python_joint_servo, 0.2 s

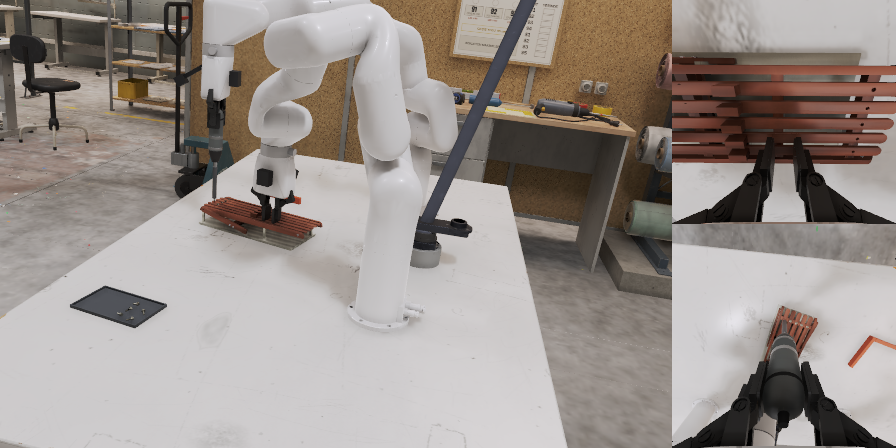R joints 48 24 -21 79 9 80 22, 553 -13 283, -1 1 -100, 9 -100 -2, 35. L joints -12 17 56 133 -23 39 -44, 383 25 73, 0 -1 -100, -97 24 -1, 20. Camera -16 1429 593, 15 -93 -35, -97 -20 10
right.servo_j([0.844, 0.410, -0.369, 1.371, 0.162, 1.390, 0.384])
right.gripper.move(0.035)
left.servo_j([-0.217, 0.300, 0.970, 2.324, -0.398, 0.676, -0.766])
left.gripper.move(0.020)

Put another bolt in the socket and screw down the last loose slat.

right.servo_j([0.846, 0.408, -0.367, 1.396, 0.161, 1.367, 0.383])
right.gripper.move(0.020)
left.servo_j([-0.211, 0.307, 0.959, 2.335, -0.411, 0.664, -0.757])
